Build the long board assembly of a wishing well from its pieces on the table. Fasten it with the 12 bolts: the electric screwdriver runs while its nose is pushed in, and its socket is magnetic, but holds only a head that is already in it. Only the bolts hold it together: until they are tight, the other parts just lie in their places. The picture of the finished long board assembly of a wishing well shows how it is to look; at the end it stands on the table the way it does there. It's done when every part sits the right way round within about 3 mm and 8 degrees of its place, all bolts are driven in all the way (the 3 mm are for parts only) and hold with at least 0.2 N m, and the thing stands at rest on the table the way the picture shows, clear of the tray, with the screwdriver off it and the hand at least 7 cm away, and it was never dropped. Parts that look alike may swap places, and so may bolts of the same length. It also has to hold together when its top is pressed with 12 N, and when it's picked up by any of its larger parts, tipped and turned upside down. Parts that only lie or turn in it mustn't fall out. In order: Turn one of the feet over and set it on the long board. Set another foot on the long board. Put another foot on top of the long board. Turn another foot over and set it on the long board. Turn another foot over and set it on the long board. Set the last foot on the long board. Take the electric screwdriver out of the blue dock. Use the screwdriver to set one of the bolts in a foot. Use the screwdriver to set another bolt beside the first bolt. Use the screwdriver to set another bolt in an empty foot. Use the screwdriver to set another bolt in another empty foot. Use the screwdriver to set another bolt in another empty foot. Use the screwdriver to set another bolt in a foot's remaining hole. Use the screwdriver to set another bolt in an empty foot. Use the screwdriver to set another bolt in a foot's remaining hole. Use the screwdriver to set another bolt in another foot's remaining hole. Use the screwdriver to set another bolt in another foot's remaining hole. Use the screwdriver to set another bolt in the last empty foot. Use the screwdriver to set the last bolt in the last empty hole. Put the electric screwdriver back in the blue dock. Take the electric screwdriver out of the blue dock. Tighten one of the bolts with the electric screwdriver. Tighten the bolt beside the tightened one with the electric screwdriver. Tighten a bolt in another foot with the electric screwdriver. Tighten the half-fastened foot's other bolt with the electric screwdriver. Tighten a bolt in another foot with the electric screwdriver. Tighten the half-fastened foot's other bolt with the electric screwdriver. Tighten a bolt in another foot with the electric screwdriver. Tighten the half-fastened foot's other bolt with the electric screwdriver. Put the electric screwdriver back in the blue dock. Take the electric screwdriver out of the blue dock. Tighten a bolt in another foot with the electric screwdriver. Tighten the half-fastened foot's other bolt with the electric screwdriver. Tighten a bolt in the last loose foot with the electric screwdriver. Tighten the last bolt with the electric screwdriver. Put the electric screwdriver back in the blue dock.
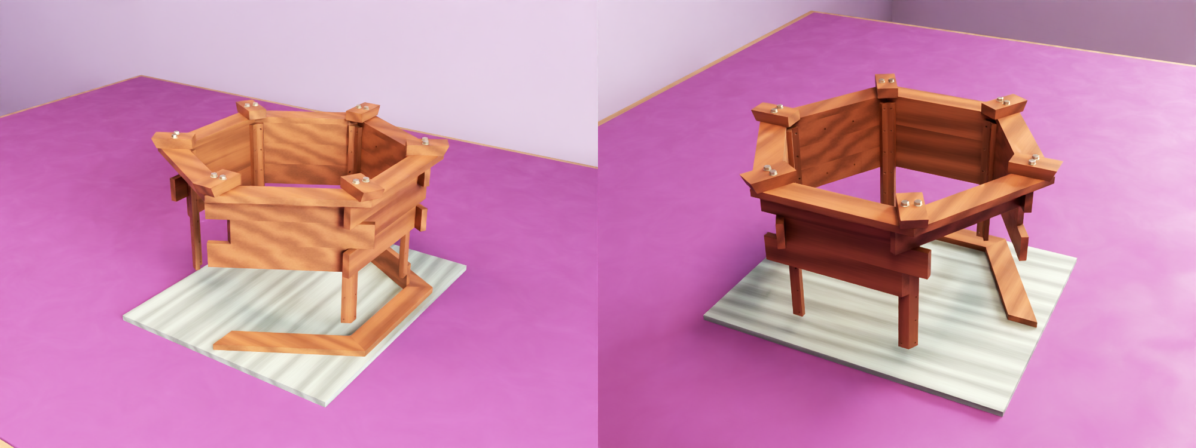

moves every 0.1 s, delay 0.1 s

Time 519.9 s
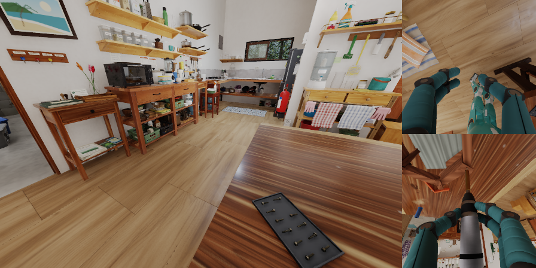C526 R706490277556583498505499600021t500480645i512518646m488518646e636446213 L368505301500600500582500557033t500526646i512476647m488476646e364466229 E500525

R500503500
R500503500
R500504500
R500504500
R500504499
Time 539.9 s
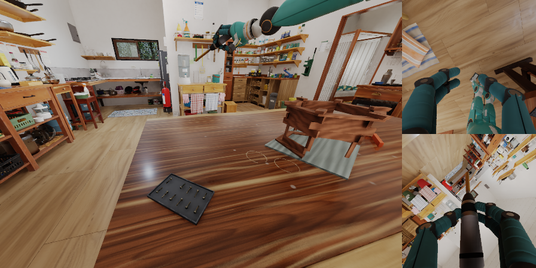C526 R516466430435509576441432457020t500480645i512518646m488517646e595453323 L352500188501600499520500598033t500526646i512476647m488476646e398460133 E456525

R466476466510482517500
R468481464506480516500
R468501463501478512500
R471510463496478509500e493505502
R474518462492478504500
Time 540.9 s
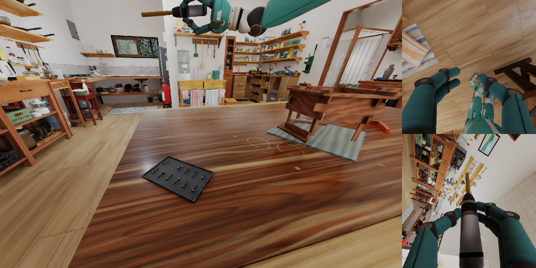C526 R485455391403483518505416446020t500480645i512518646m488517646e590446327 L351484189500600500520500598033t500526646i512476647m488476646e398446134 E456525

R488536461485481490500e492499503
R491536465486483488500
R493536461485483486500
R499536463485486485500e494496501
R503539467485488483500
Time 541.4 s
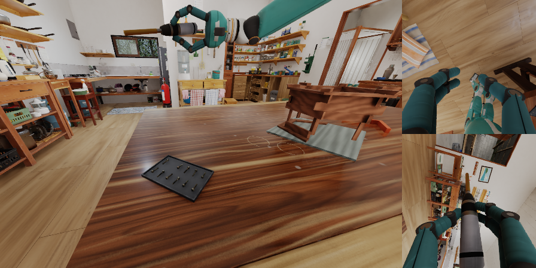C526 R479473369401503487501404472020t500480645i512518646m488517646e588444328 L351484189500600500520500598033t500526646i512476647m488476646e398445134 E456525

R506540467485488480500
R509541472486491479500e493495501
R512542476486493478500 Le500498499
R515542476486495476500e492495502
R517541480488497475500 Le500497499
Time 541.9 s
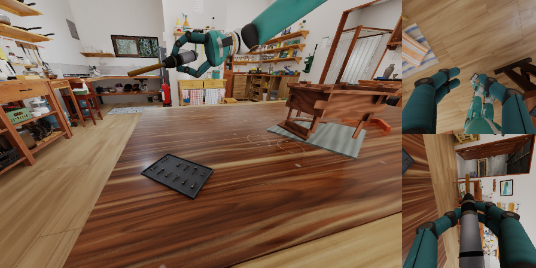C526 R483495352412531465469405496020t500480645i512517646m488517646e584441329 L351484189501600500520500598033t500526646i512476647m488476646e398445134 E456525

R521548483489499473500e496505502
R519535488492502475500t500525488 Le501495498
R524546490493504473500e495504501
R519529494495505477500e495498499
R523536496496507477500e493502501
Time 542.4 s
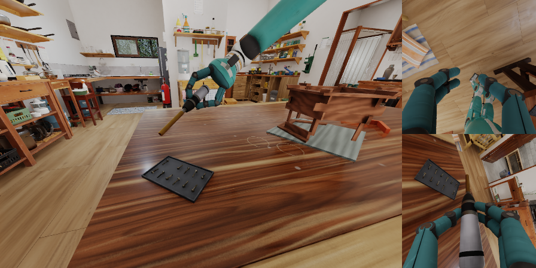C526 R495519344433561457429430512020t500480645i512518646m488517646e581439330 L351483189499600501520500598033t500526646i512476647m488476646e399445134 E456525

R517517500498506482500e495493498
R517513500499506484500e494493498
R511511501499504490500
R504512500500502496500e494503499
R501511500
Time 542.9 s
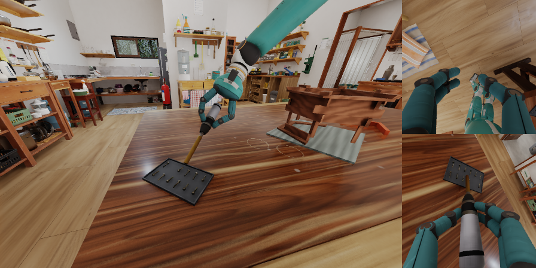C526 R505533343451578460413457523020t500480645i512517646m488517646e578440331 L351486189500600500520500598033t500526646i512476647m488476646e398447134 E456525

Re498503497
R500498500500500500500
Re498501496
Re498501497
hold
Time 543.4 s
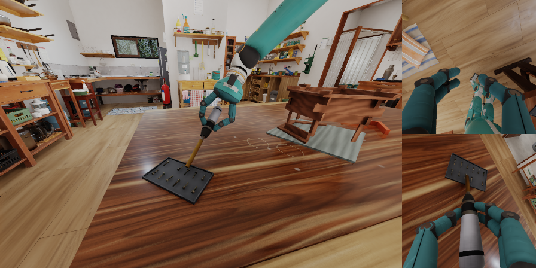C526 R505535343452579461412458523020t500480645i512517646m488517646e578440332 L351486189500600500520500598033t500526646i512476647m488476646e398446134 E456525

hold
hold
hold
hold
hold
R500499500
Re499501496
Re499501496
Re498501497
Re498501497
Re498501497
Re498501497
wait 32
Ri500481493
hold
hold
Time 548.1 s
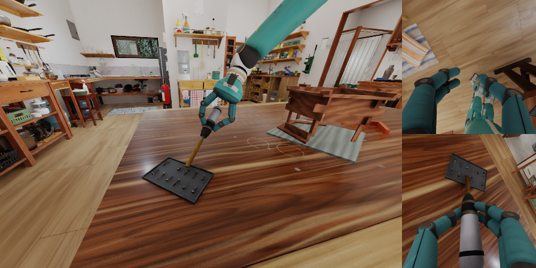C526 R505535343452579461412458523020t500480645i512517646m488517646e577440332 L351486189500600500520500598033t500526646i512476647m488476646e398446134 E456525

hold
hold
hold
hold
hold
hold
hold
hold
hold
hold
hold
hold
Ri500481492
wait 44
R499500499
R498501496499500501500
R498503492497500502500e503506501
R497505490497500502500
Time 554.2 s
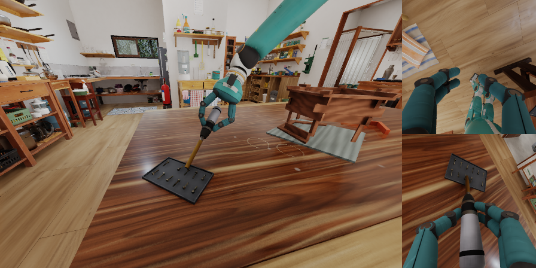C526 R504535342452578460412458524020t500480645i512517646m488517646e577440332 L351486189500600500520500598033t500526646i512476647m488476646e398446134 E456525

R497505490497500502500
R496503491e502505500
R497501492
R498501493
R498499495e503502500
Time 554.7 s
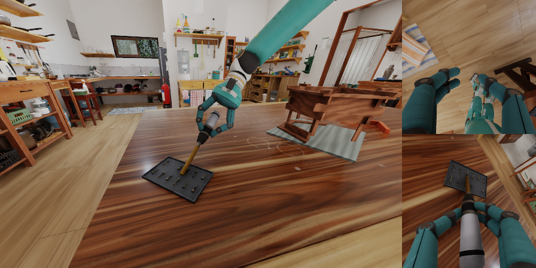C526 R503537337450575457413457525020t500480645i512517646m488517646e578442332 L351485189501600500520500598033t500526646i512476647m488476646e398446134 E456525

R498501495
R498502497
R498503498e501505501
R498501499
R500501499
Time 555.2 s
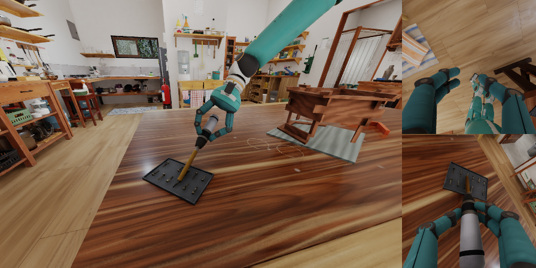C526 R501539335450575457413457525020t500480645i512517646m488517646e579445332 L351486189500600500520500598033t500526646i512476647m488476646e398447134 E456525

R499501499
R499502499e502505500
hold
R501501500
hold
